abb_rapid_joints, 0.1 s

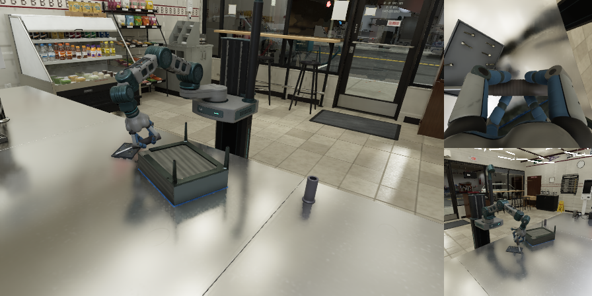R joints 24 -30 60 61 -23 83 -75, 598 11 823, -43 1 -90, -20 98 10, 44, tips 0 -31 155, 31 0 155, 0 31 155, -31 0 155. Torso joints 566. Base. Camera 1423 970 1358, -76 -50 -41, -57 82 5
MoveAbsJ [24.2,-29.7,60.3,61.4,-22.8,82.9,-75.1], vmax, fine, tool0;
g_MoveTo 43.9;
Set_thumb [0.0,-31.4,155.2];
Set_index [31.2,0.0,155.1];
Set_middle [0.0,31.5,154.9];
Set_ring [-31.0,0.0,155.1];
Set_torso [566.0];
Set_base [0.0,0.0,0.0];

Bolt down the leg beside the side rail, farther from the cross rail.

MoveAbsJ [25.2,-27.9,57.1,66.9,-28.1,76.5,-73.0], vmax, fine, tool0;
g_MoveTo 29.4;
Set_thumb [0.0,-13.6,148.1];
Set_index [-1.8,-1.0,136.2];
Set_middle [2.0,-1.5,136.9];
Set_ring [1.0,-1.0,138.2];
